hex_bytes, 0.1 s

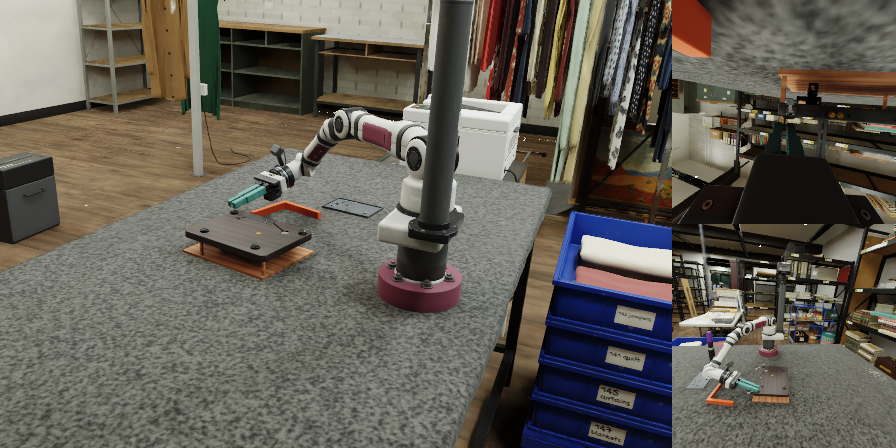R -226 509 1457, -67 23 -71, 72 -2 -69, 6. Camera 587, 2 36 93, 100 -4 0

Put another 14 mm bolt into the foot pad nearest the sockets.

809800803800800800EC5
